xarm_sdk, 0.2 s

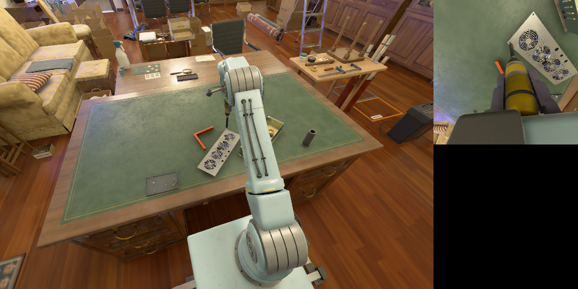R 716 -115 955, -1 0 -100, -99 -10 1, 33. Base. Camera 14 161 1524, 62 -20 -76, -30 -95 0
arm.set_servo_cartesian([715.5, -115.4, 954.6, 179.6, 0.1, -84.1])
arm.set_gripper_position(384)
base.move(0.0, 0.0, 0.0)

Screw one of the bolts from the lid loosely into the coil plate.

arm.set_servo_cartesian([711.8, -116.9, 967.8, 179.7, 0.1, -83.6])
arm.set_gripper_position(0)
base.move(0.0, 0.2, 0.0)
